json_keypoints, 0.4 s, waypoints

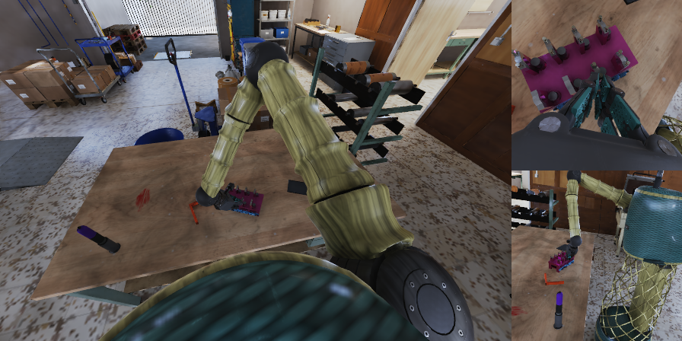R 581 -164 871, 13 -53 -84, -99 -12 -8, 6. Base. Head -27 47. Camera 121 -37 1619, 61 -31 -73, -45 -89 0
{"arm": {"points": [565.6, -100.2, 971.5, 594.2, -162.3, 872.0, 568.3, -165.6, 870.0]}, "base": [0.0, 0.0, 0.000], "head": [-0.471, 0.819]}

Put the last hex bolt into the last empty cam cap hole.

{"arm": {"points": [567.6, -99.4, 970.5, 596.5, -160.7, 870.7, 570.7, -163.9, 868.6]}}
